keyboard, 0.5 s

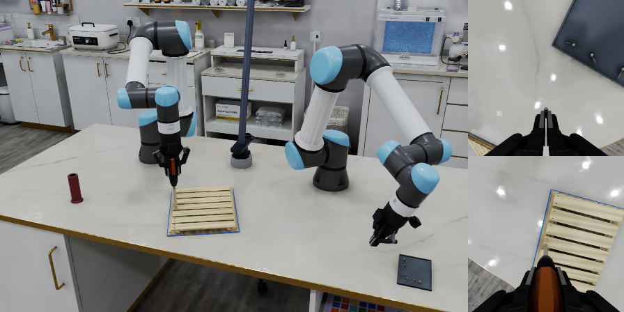R -233 720 1491, 1 100 -2, 95 0 31, 30. L 426 825 1189, -31 91 26, 10 30 -95, 2. Camera 905, -1 41 91, 100 2 0

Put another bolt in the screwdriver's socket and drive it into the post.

R> x9 L> a77 r7 w44 i26 q26 j2 x2
